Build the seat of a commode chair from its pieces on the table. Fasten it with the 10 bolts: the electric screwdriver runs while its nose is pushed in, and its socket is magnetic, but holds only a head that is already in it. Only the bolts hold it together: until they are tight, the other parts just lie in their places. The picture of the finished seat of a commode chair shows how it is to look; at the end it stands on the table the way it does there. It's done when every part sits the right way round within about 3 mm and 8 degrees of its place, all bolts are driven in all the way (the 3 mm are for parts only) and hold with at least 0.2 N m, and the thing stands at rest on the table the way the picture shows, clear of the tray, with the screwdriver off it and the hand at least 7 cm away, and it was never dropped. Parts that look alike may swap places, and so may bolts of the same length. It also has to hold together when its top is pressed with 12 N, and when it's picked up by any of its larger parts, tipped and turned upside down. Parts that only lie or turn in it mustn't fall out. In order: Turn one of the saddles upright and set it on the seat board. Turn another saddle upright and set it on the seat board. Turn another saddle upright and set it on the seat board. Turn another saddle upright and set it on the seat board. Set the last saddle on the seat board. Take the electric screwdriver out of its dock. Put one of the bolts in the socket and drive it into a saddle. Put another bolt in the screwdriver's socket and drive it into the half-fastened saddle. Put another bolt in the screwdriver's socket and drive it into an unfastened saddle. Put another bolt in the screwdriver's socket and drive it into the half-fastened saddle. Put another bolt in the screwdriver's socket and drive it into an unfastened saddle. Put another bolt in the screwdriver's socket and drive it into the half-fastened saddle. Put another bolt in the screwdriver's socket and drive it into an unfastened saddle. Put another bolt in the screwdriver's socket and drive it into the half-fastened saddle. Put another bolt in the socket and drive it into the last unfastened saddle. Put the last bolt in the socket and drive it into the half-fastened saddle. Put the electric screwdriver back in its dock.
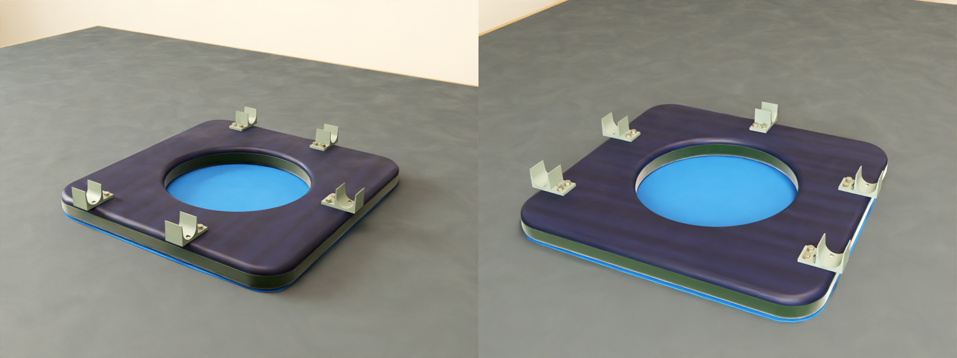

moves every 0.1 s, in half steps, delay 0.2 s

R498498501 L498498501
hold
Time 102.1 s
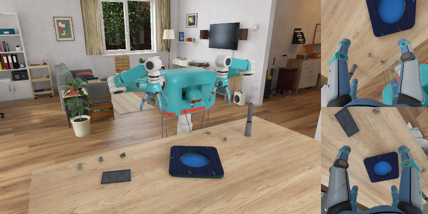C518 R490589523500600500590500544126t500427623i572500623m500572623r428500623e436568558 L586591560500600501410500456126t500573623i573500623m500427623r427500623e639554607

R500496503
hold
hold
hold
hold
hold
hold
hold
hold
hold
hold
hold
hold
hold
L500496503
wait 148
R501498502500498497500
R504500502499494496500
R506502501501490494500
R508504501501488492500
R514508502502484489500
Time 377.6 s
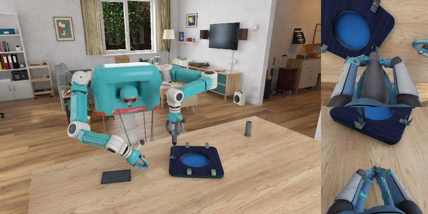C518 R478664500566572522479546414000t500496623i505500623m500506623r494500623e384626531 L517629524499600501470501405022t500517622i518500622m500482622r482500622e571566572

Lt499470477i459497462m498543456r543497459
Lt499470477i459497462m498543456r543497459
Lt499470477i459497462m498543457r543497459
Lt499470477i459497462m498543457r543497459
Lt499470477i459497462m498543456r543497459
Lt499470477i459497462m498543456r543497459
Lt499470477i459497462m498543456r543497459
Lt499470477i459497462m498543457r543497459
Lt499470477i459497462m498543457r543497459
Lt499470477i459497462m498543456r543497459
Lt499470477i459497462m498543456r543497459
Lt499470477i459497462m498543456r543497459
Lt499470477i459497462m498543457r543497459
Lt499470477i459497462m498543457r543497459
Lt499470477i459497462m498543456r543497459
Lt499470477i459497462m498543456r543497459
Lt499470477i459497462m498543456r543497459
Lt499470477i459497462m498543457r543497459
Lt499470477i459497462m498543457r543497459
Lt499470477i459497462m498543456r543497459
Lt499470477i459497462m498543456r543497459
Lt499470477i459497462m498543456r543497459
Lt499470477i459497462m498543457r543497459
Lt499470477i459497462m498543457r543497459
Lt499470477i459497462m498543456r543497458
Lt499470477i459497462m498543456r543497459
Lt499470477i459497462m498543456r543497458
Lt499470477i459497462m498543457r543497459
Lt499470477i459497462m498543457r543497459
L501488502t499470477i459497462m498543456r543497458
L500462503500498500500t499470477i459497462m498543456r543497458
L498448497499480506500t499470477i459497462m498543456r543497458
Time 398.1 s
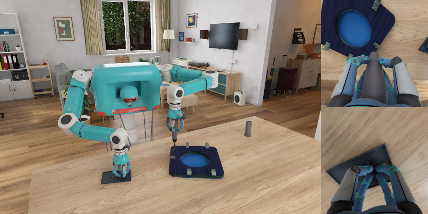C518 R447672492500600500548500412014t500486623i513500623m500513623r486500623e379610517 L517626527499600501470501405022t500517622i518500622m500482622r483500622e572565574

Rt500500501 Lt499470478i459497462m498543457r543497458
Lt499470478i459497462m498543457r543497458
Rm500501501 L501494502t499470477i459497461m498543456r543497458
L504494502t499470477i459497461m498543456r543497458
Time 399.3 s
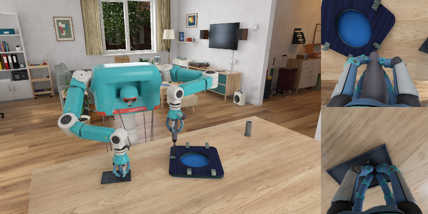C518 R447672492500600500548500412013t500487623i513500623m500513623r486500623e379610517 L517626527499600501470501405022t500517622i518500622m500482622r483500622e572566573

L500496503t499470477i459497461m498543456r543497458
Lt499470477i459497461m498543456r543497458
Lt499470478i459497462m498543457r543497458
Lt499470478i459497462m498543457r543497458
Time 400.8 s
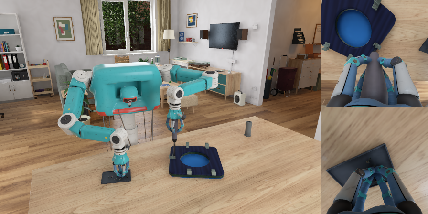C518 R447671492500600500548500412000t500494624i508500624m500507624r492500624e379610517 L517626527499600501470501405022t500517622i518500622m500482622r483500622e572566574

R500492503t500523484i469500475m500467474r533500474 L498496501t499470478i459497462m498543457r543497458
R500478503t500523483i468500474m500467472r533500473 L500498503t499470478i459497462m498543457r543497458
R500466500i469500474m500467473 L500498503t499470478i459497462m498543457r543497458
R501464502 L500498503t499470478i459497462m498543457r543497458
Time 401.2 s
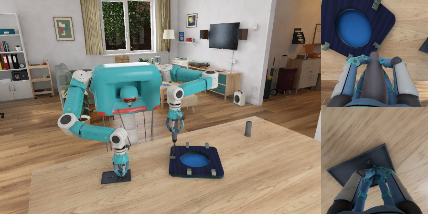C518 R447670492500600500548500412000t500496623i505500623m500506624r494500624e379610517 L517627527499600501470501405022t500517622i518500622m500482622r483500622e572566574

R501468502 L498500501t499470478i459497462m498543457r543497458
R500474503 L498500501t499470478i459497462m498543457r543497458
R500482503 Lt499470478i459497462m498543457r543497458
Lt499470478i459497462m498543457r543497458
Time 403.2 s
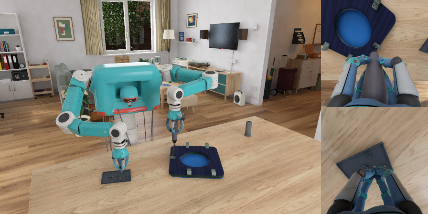C518 R447663492500600500547500412000t500496623i505500623m500506624r494500624e378607515 L517627527499600501470501405022t500517622i518500622m500482622r483500622e572566574

R544500512517542470500e499526518 L501506504t499470478i459497462m498543457r543497458
R550500513519544466500 L501506504t499470478i459497462m498543457r543497458
R552500514524546465500 L500506503t499470478i459497462m498543457r543497458
R552500514528546467500 L498506504t499470478i459497462m498543457r543497458
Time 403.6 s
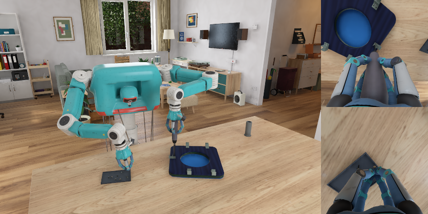C518 R456663495522597508522503403000t500496623i505500623m500506624r494500624e378612518 L517628527499600501470501405022t500517622i518500622m500482622r483500622e572567574

R552502514532544469500 Lt499470478i459497462m498543457r543497458
R550502513533540471500 L498506501t499470478i459497462m498543457r543497458
R547500513533536471500 L500506500t499470478i459497462m498543457r543497458
R540500510529530476500 Lt499470478i459497462m498543457r543497458
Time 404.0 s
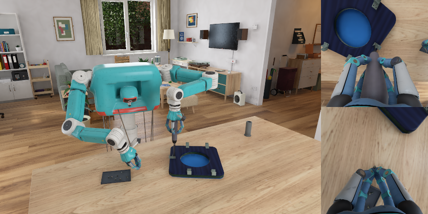C518 R469664498548586517492523403000t500496623i505500623m500506624r494500624e379620524 L517628527499600501470501405022t500517622i518500622m500482622r483500622e572567574

R533500508524524482500 L501506502t499470478i459497462m498543457r543497458
R519498506516514488500 Lt499470478i459497462m498543457r543497458
R507496502 Lt499470478i459497462m498543457r543497458
L500506503t499470478i459497462m498543457r543497458
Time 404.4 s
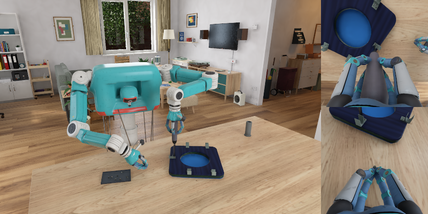C518 R477664500566572521477546414000t500496623i505500623m500506624r494500624e383626531 L517628527499600501470501405022t500517622i518500622m500482622r483500622e572567573

Lt499470478i459497462m498543457r543497458
Lt499470478i459497462m498543457r543497458
L500506503t499470478i459497462m498543457r543497458
Lt499470478i459497462m498543457r543497458
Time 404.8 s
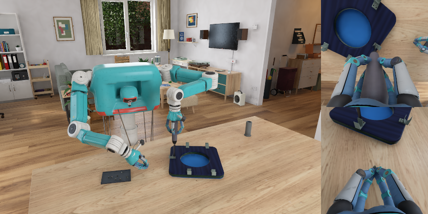C518 R478664500567571522477547414000t500496623i505500623m500506624r494500624e384626531 L517628527499600501470501405022t500517622i518500622m500482622r483500622e572567573

Lt499470478i459497462m498543457r543497458
L500506503t499470478i459497462m498543457r543497458
Lt499470478i459497462m498543457r543497458
L500506503t499470478i459497462m498543457r543497458
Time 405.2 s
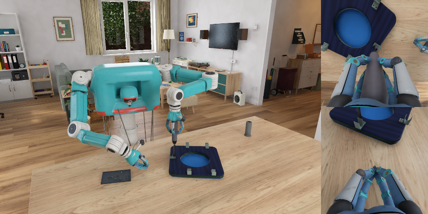C518 R478664500566572522478547414000t500496623i505500623m500506624r494500624e384626531 L517629527499600501470501405022t500517622i518500622m500482622r483500622e572567573

Lt499470478i459497462m498543457r543497458
L501506502t499470478i459497462m498543457r543497458
Lt499470478i459497462m498543457r543497458
Lt499470478i459497462m498543457r543497458
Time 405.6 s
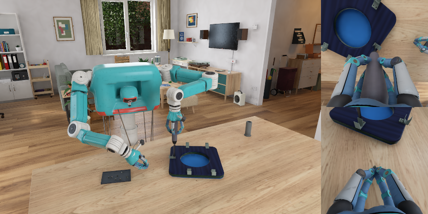C518 R478664500566572522478547414000t500496623i505500623m500506624r494500624e383626531 L517629527499600501470501405022t500517622i518500622m500482622r483500622e572567573

L500506503t499470478i459497462m498543457r543497458
Lt499470478i459497462m498543457r543497458
L500508503t499470478i459497462m498543457r543497458
Lt499470478i459497462m498543457r543497458
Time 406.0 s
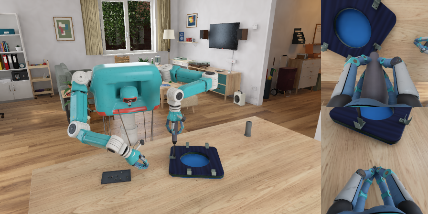C518 R478664500566572522478547414000t500496623i505500623m500506624r494500624e384626531 L517629527499600501470501405022t500517622i518500622m500482622r483500622e572567573

Lt499470478i459497462m498543457r543497458
Lt499470478i459497462m498543457r543497458
Lt499470478i459497462m498543457r543497458
Lt499470478i459497462m497543458r543497459
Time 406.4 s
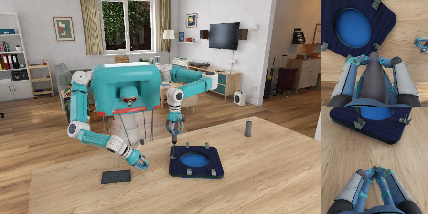C518 R477664500566572521478547414000t500496623i505500623m500506624r494500624e384626531 L517629527499600501470501404022t500517622i518500622m500482622r483500622e572567573

Lt499470478i459497462m497543458r543497459
Lt499470478i459497462m497543458r543497458
Lt499470478i459497462m498543457r543497458
Lt499470478i459497462m498543457r543497458
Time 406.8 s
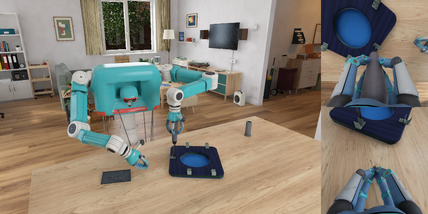C518 R478664500566572521478547414000t500496623i505500623m500506624r494500624e384626531 L517629527499600501470501405022t500517622i518500622m500482622r483500622e572567573

Lt499470477i459497461m497543457r543497458
Lt499470478i459497462m497543458r543497459
Lt499470478i459497462m497543458r543497459
Lt499470478i459497462m497543458r543497458
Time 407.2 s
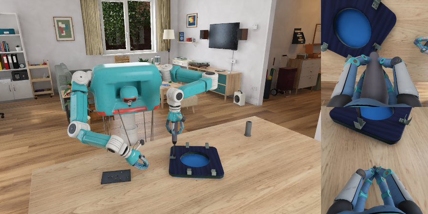C518 R478664500566572522478547414000t500496623i505500623m500506624r494500624e384626531 L517629527499600501470501405022t500517622i518500622m500482622r483500622e572567573

L501504504t499470478i459497462m497543457r543497458
L501484504t499470478i459497462m497543457r543497458
L500462500500498500500t499470478i459497462m498543457r543497458
L494446492499478506500t499470478i459497462m498543457r543497458e501472502
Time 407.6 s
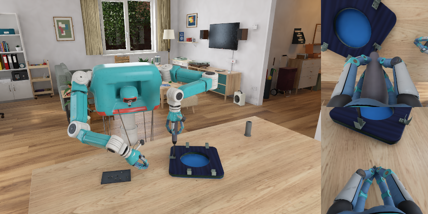C518 R478664500566572522478547414000t500496623i505500623m500506624r494500624e384626531 L517629527499600501470501405022t500517622i518500622m500482622r483500622e572567574

Re499498496 L488440484498452514500t499470478i459497462m498543457r543497458
R500498503 L486458478499436518500t499470478i459497462m498543457r543497458e504488505
Re498506497 L487476475501428522500t499470478i459497462m498543457r543497458
R500494500500500500500 L486482471502426523500t499470478i459497462m498543457r543497458e504502505
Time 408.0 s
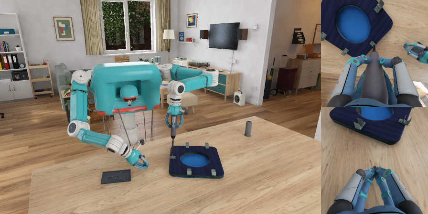C518 R477665500566572522478547414000t500496623i505500623m500506624r494500624e384624531 L515619525492600500494499400022t500517622i518500622m500482622r483500622e572563574

Re499510498 L485496476507424527500t499470478i459497462m498543457r543497458
L484490472509424528500t499470478i459497462m498543457r543497458
R500498503 L484498475513426528500t499470478i459497462m498543457r543497458
L483496473516428528500t499470478i459497462m498543457r543497458e499510498
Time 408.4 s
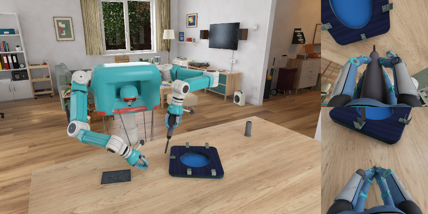C518 R477665500566572522477547415000t500496623i505500623m500506624r494500624e383626531 L511617517473596493555510417022t500517622i518500622m500482622r483500622e573566575

L481502474520428530500t499470478i459497462m498543457r543497458
L480504473523428531500t499470478i459497462m498543457r543497458
L480506473524434529500t499470478i459497462m498543457r543497458
L481512481518454521500t499470478i459497462m498543457r543497458
